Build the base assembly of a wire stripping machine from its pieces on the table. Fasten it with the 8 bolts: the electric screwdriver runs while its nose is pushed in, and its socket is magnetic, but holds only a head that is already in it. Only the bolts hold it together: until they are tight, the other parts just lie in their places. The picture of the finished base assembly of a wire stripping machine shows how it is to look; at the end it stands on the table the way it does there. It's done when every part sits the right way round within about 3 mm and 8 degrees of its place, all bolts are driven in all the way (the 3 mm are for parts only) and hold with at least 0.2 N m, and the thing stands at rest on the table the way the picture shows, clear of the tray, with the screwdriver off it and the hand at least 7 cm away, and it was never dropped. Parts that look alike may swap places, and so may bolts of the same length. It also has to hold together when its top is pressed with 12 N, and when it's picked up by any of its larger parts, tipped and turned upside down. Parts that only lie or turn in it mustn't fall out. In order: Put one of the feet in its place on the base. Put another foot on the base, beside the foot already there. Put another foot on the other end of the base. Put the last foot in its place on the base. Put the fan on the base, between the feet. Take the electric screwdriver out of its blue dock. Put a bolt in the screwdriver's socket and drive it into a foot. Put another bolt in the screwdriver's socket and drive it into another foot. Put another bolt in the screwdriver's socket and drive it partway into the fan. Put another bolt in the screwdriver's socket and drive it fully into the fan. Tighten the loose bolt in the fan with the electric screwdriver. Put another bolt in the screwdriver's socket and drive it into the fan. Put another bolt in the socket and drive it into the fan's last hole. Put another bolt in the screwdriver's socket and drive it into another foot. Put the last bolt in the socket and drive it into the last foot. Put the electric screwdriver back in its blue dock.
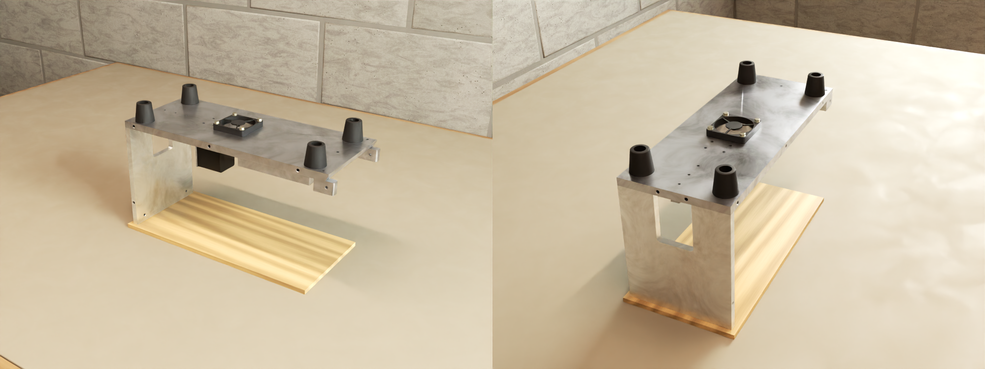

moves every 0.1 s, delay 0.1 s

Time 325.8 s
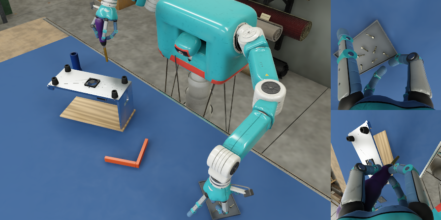C542 R441652531479593469596526514024t500478621i516500618m500516619r478500620e417615610 L540716381500600500543500410011t500517610i590500614m500493610r410500614e583654439

R535490470499487500500i477497484m496477485r533498477
R535489469499487500500i477497484m496477485r533498477
R535488469498487500500i477497484m496477485r533498477
R535489470498487500500i477497484m496477485r533498477
R534489470498487500500i477497484m496477485r533498477
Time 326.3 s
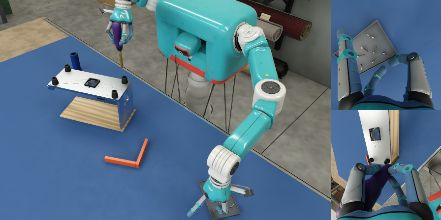C542 R460647514487592463589527537024t500478621i516500618m500516619r478500620e423613589 L540716381500600500543500410011t500517610i590500614m500493610r410500614e583654439

R533489469498487500500i477497485m496477485r533497477
R533488469498488500500i477497485m496477485r533497477
R534487469497488501500i477497485m496477485r533497477
R535486469497487501500i477497485m496477485r533497477
R534487471497488500500i477497485m496477485r533497477
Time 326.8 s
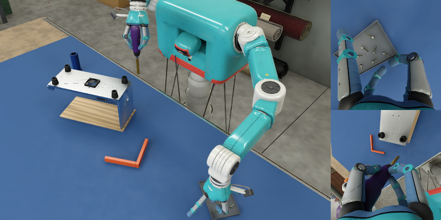C542 R479642495496591458577529556024t500478621i516500618m500516619r478500620e435611571 L540716381500600500543500410011t500517610i590500614m500493610r410500614e583654439

R532489473497490500500i477497485m496477485r533497477
R527490477498493501500t499523487i477497485m496477485r533497477
R522490482499495501500t499523487i477497485m496477485r533497477
R515492487499497500500i477497484m496477485r533497476
R509494491499498500500i477497484m496477485r533497476
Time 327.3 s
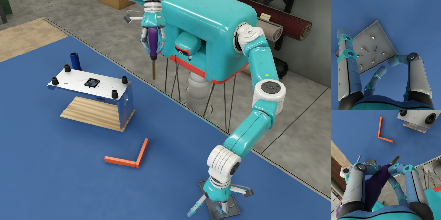C542 R492637483501590456569531565024t500478621i516500618m500516619r478500620e447609560 L540716381500600500543500410011t500517610i590500614m500493610r410500614e583654439

R505496496t499523486i477497484m496477485r533497476
R502497500499500500500t499523486i477497484m496477485r533497476
Rt499523486i477497484m496477485r533497476
Ri477497485m496477485r533497476
R501498501t499523486i477497485m496477485r533497476
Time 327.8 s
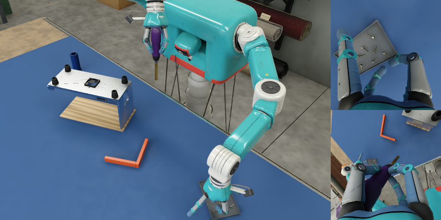C542 R493637481502589455569532565024t500478621i516500618m500516619r478500620e448609559 L540716381500600500543501410011t500517610i590500614m500493610r410500614e583654439

Rt499523486i477497485m496477485r533497476
Rt499523486i477497485m495477485r533497476
Rt499523486i477497485m495477485r533497476
Rt499523486i477497485m495477485r533497476
Rt499523486i478497485m495477485r533497476
Rt499523486i478497485m495478485r534497476
Rt499523486i478497485m495478485r534497476
Rt499523486i478497485m495478485r534497475
Rt499523486i478497485m495478485r534497475
Rt499523486i478497485m495478485r534497475
